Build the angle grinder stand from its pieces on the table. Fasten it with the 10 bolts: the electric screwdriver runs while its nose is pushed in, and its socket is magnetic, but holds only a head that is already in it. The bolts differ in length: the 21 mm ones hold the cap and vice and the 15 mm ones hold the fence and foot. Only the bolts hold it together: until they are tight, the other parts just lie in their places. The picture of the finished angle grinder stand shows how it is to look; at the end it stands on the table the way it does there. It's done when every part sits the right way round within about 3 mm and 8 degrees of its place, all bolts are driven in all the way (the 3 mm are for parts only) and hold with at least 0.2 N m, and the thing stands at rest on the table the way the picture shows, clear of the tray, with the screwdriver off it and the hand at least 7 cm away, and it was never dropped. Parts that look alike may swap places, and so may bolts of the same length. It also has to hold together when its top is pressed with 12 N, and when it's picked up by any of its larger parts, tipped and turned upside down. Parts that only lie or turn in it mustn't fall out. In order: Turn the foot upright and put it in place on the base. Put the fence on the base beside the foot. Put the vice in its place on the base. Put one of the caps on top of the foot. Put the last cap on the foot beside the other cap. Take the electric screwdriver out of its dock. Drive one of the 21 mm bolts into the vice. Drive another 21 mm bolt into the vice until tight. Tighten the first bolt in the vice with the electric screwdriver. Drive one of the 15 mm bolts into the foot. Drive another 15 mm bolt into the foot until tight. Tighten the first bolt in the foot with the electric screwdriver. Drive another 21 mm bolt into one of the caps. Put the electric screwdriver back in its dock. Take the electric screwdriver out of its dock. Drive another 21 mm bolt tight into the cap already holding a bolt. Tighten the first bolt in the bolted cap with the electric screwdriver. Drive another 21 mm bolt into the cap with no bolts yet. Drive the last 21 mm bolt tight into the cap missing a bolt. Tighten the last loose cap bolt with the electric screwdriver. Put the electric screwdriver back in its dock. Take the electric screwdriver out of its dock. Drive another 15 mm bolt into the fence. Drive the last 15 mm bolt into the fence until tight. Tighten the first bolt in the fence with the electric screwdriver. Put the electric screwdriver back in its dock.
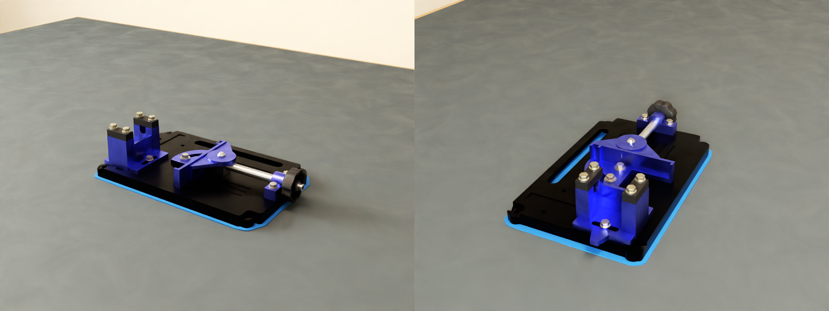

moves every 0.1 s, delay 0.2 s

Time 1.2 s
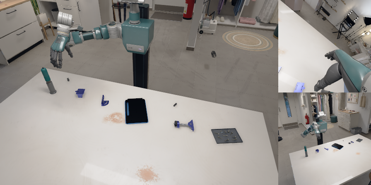C541 R396637474500600500469500405096t515488623i521606624m504606625r487607622l472604602e374641552

R501499501
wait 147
Ri498500500m500488501r500494501l500499500
Ri496500500m500457488r500467498l502482507
Ri495500500m502442464r502439474l505451500
Rm502458455r502446453l507438474
Ri498500500m502482467r504471452l505458454
Rr502494474l504485462
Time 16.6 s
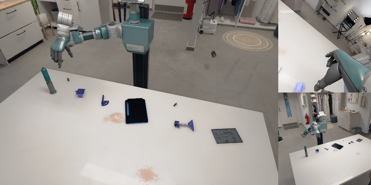C541 R396637474500600500469500405073t515488623i516604624m505548592r489546596l476553601e374641552

Rm500498493r500499492l500501482
Rm500499495r500500495l501501493
hold
Rr500500498l500500498
Rr500500499
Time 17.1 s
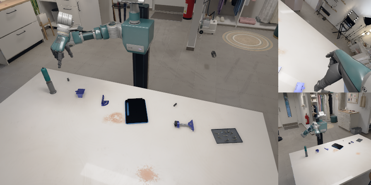C541 R396637474500600500469500405072t515488623i515606624m506543575r490540567l479539560e374641552

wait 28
R502497501
R502492501e500493501
R502485500e500486501
R502479500e499479502
R502475501e499475502
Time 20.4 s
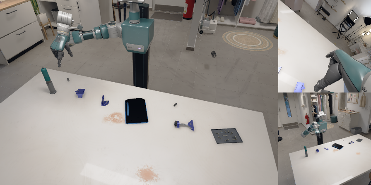C541 R396634474500600500469500405072t515488623i515606624m506543574r490540566l478539559e374638552

R501469501e500471502
R501465501e500466502
R501463501e500464502
R502462501e500463502
R502462501e500464502
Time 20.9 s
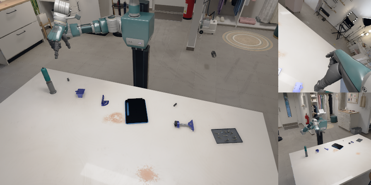C541 R396618474500600500469500405072t515488623i515606624m506543574r490540566l478539559e374623552

R501464500e501465502
R501467501e501468502
R501470501e501473501
R502473501e500475501
R502482501
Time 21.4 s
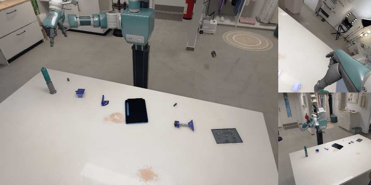C541 R396601474500600500469500405072t515488623i515606624m506543574r490540566l478539559e374605552

R502489501e499489502
R502494501
hold
hold
hold
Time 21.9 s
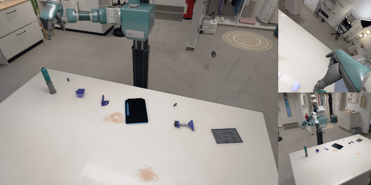C541 R397596474500600500469500405072t515488623i515606624m506543574r490540566l478539559e374600552

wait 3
B500499504
B499498511
B498496520
B497494529
B497492537
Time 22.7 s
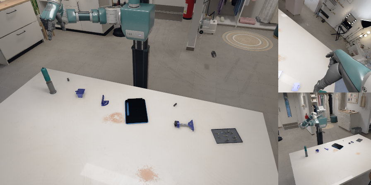C541 R398595472500600500471500404072t515488623i515606624m506543574r490540566l478539559e374600549

B496490545
B496488552
B495487559
B495486565
B495485571
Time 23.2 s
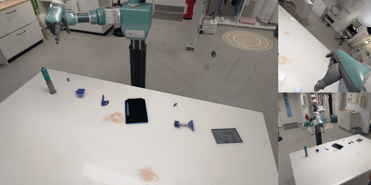C541 R411595462500600500485500401072t515488623i515606624m506543574r490540566l478539559e376600533

R502499501 B495483576
B494482580
B494482583
B494482586
B494481588
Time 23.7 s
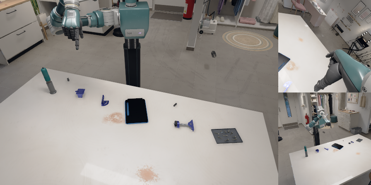C541 R437596447500600500511500401072t515488623i515606624m506543574r490540566l478539559e386600507

B493480589
B493480589
B493481588
B494481587
B494482585
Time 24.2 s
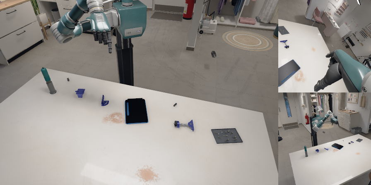C541 R472595441500600500541500409072t515488623i515606624m506543574r490540566l478539559e405600481

B494482582
B494483578
B494484573
B495485568
B495487561
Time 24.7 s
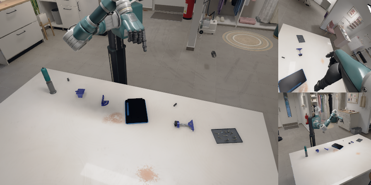C541 R505596444499600500566500425072t515488623i515606624m506543574r490540566l478539559e429600464

B496488555
B496490548
B497491541
B497493532
B498495524
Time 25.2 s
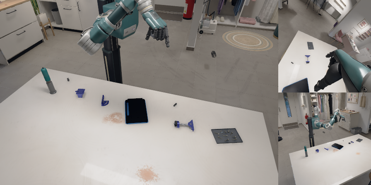C541 R527596452500600500579500439072t515488623i515606624m506543574r490540566l478539559e447600456

B498497515
B499499507
hold
hold
hold
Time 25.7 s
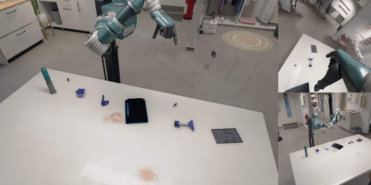C541 R533595455500600500583500444072t515488623i515606624m506543574r490540566l478539559e452600455

hold
hold
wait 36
R500494502
R500486502e499488500
R500477502e498478500
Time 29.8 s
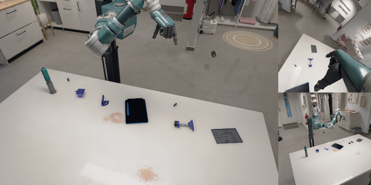C541 R533595455500600500583500444072t515488623i515606624m506543574r490540566l478539559e452600455

R499472502e496472499
R499473502e497474499
R499477501e498477499
R500483501
hold
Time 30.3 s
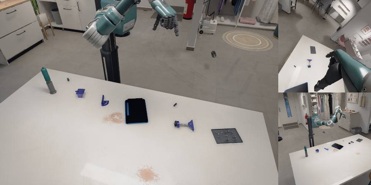C541 R533583455500600500583500444072t515488623i515606624m506543574r490540566l478539559e452587455

hold
hold
hold
hold
hold
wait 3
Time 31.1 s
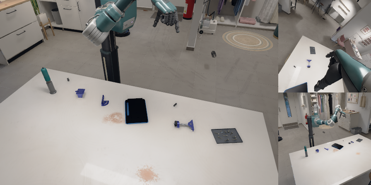C541 R533581455500600500583500444072t515488623i515606624m506543574r490540566l478539559e452586455

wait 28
R496500503502502500500
R489504505505507501500e487498500
R481509505509511501500
R476511506511514501500
R474514506513515502500
R474515507512516503500
R475515508512516503500t500505501i500496501e475504502
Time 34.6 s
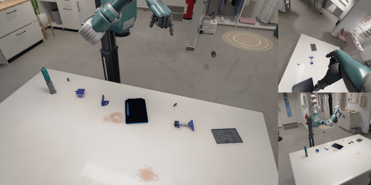C541 R527584457499599511575507434072t515488623i515606624m506543574r490540566l478539559e446586455

R474515509511516503500t500510502i500490502
R473515508511517503500t500508501
R474516508510517504500t500506500i500494500
R475516507510517504500t500504500i500497500
R476516507510517504500i500497500
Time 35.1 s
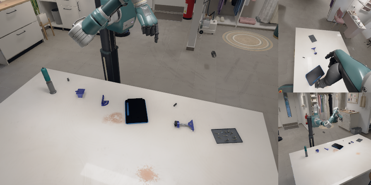C541 R512593461502595532550527418058t515497625i515596626m506543574r490540566l478539559e432589457

R476515507509517504500t500515501i500485501m500500498r500501498l501500498
R476515507509518504500t501524500i501476500m500500497r500500497
R476514507508518505500t500497499i500504499m500500501r500501500l500500501
R476515508508518505500m500500502r500500501
R476516508507518505500i499515499
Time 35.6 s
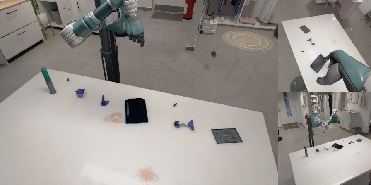C541 R500601464509588546521544413029t516516625i516576626m506543572r490540564l479539558e420592459

R476517508507518505500
R475517507506518506500
R475516507506518506500
R475516507506518506500
R476516508505518506500
